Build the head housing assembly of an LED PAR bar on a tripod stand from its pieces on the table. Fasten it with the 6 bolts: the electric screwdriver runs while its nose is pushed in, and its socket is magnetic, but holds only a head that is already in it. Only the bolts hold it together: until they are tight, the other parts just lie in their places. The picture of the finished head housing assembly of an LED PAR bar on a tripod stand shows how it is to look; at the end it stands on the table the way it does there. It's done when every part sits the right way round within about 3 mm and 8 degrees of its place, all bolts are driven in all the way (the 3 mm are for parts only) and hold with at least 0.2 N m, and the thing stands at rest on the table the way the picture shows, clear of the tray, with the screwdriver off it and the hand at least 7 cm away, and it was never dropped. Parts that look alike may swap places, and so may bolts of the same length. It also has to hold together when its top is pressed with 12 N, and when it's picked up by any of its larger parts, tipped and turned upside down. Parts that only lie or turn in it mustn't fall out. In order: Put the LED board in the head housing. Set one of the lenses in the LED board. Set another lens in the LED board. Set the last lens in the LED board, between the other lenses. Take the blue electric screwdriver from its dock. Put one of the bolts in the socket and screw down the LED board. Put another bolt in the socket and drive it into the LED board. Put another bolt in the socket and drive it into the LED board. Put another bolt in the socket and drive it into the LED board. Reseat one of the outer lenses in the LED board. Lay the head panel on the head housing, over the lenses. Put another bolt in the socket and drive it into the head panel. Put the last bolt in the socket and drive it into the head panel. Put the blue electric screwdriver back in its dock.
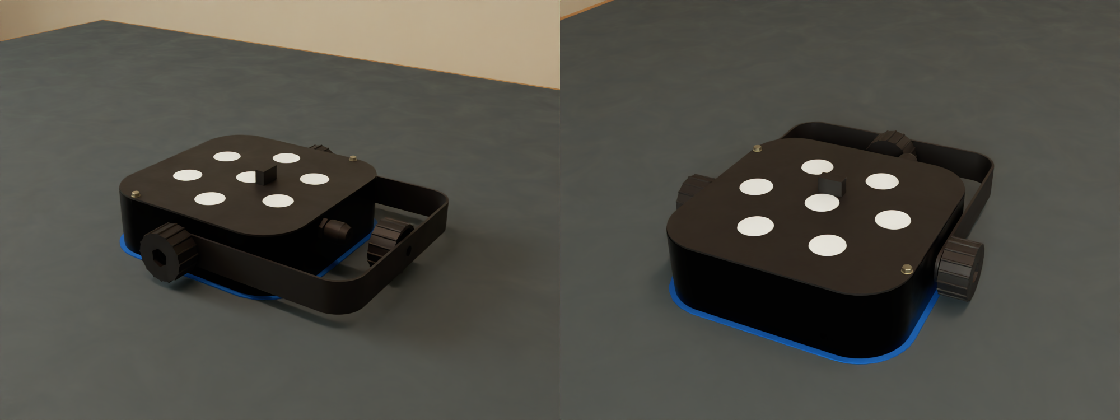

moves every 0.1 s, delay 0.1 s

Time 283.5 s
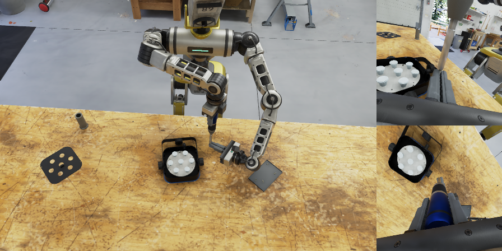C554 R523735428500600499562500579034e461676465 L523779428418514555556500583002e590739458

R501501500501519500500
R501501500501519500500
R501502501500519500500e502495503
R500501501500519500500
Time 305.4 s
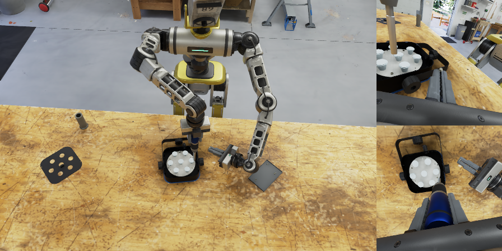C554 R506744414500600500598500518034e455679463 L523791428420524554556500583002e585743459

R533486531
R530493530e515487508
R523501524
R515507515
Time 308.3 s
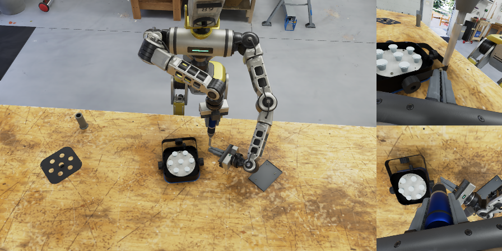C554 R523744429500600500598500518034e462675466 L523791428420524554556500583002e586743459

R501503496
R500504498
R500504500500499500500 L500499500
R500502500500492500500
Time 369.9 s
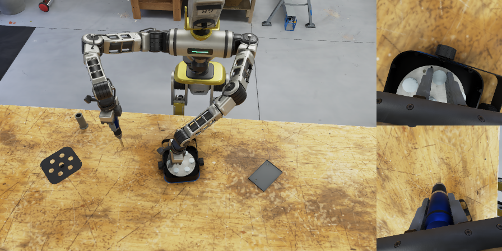C554 R420742426500600500507500600034e395690494 L474802414469595495481499598025e546718452

L499500499
L499500500
L501501501
L501501501
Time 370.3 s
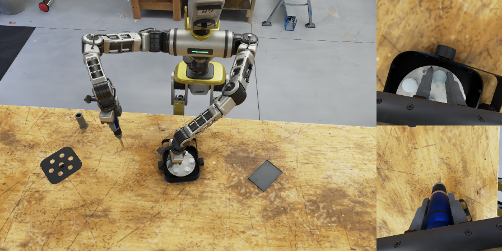C554 R420742426500600500507500600034e395690494 L474802414469595495481499598025e546718452

L499501500
L500501500
L501501499
L501501500
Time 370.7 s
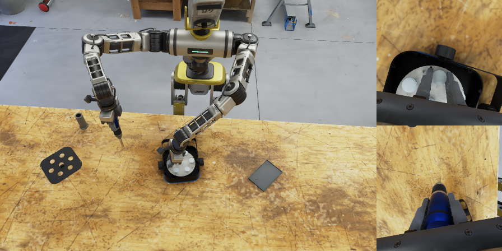C554 R420742426500600500507500600034e395690494 L474802414469595495481500598025e546718452

L500501501
hold
L500501500
hold
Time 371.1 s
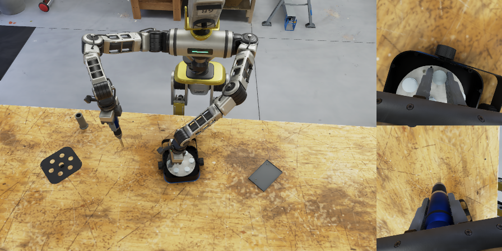C554 R420742426500600500507500600034e395690494 L474802414469595494481500598025e546718452

L501501500
hold
L501502501
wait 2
L501502500500500499500
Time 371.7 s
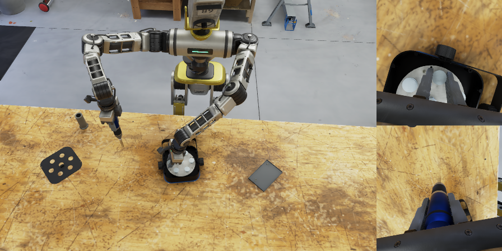C554 R420742426500600500507500600034e395690494 L474802414469595494481500598025e546718452

hold
hold
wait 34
L500502501500500500514
L500502501500500500511
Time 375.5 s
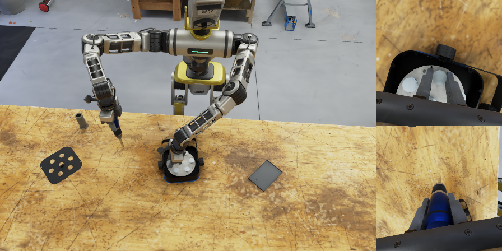C554 R420742426500600500507500600034e395690494 L474802414470595494481500598025e546718452

L500501500
hold
L500498500
L500493500
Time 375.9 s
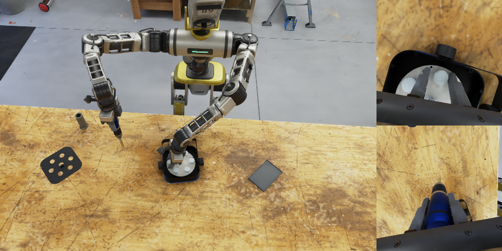C554 R420742426500600500507500600034e395690494 L474803414470595494481500598036e546718452

L500486500
L501479500
L501474500500500500515
L502470500
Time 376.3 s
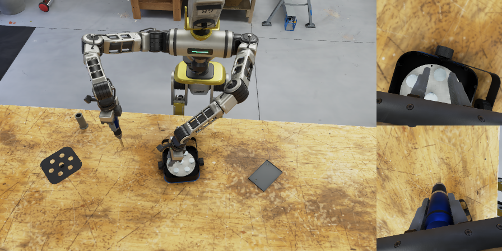C554 R420742426500600500507500600034e395690494 L475794414470595494481500598044e548712451

L504468500
L507471501
L510476502
L511485502
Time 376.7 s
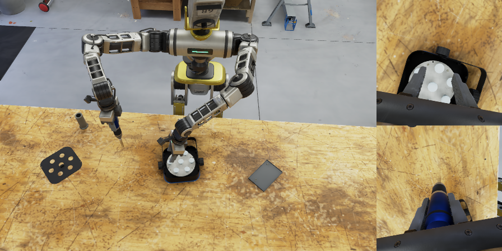C554 R420742426500600500507500600034e395690494 L477783414470595494481500598051e551705451

L510492502
L506497502
hold
hold
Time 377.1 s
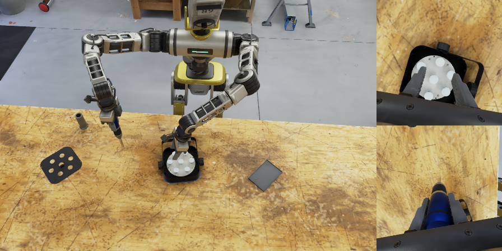C554 R420742426500600500507500600034e395690494 L480780415470595494481500598051e556701451

hold
hold
hold
hold
hold
hold
hold
hold
hold
hold
hold
L500500500
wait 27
L500500500500501500485
L500500501499505499500
